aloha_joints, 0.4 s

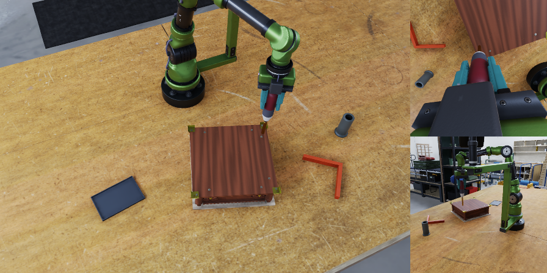R joints -1 10 24 92 -36 91 31, 376 131 267, 9 -7 -99, -52 -86 1, 33. Camera 943 -341 1097, -53 24 -81, 41 91 1
[-0.024, 0.169, 0.414, 1.613, -0.635, 1.582, 0.542, 0.36]

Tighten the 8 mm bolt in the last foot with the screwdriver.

[-0.023, 0.163, 0.412, 1.636, -0.622, 1.549, 0.555, 0.24]
